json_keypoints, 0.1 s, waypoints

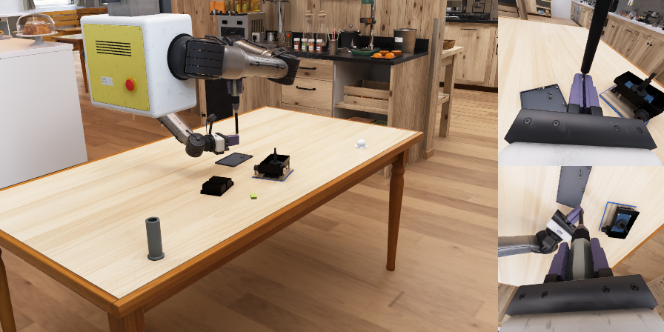R 520 60 314, 1 0 -100, 57 -82 1, 30. L 513 63 110, 91 -41 -4, -41 -91 0, 2. Base. Camera -1042 -1236 733, 74 58 -34, 61 -79 -3
{"right": {"points": [518.6, 60.3, 433.5, 505.7, 80.9, 313.3, 534.4, 39.4, 313.8]}, "left": {"points": [403.3, 111.7, 114.6, 508.5, 53.1, 110.1, 517.3, 72.8, 110.1]}, "base": [0.0, 0.0, 0.000]}

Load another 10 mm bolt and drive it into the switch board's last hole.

{"right": {"points": [518.6, 60.5, 433.7, 514.2, 68.4, 313.6, 525.7, 52.0, 313.8]}, "left": {"points": [404.4, 112.3, 117.1, 509.6, 54.0, 111.0, 517.9, 72.3, 111.1]}, "base": [0.0, 0.1, -0.001]}
